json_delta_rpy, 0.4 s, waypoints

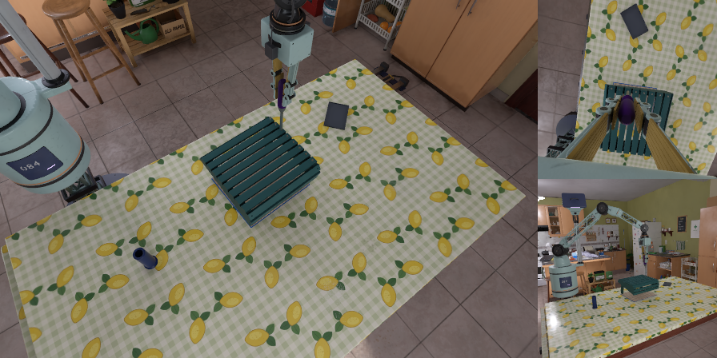R 520 790 353, 0 0 -100, 100 7 0, 30. Base. Camera 1076 345 1050, -41 29 -87, 57 82 0

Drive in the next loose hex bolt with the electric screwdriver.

{"arm": {"position": {"x": 0.0, "y": 0.9, "z": -1.4}, "rotation": {"roll": 0.2, "pitch": -0.1, "yaw": 0.0}, "grip": 0.00}}
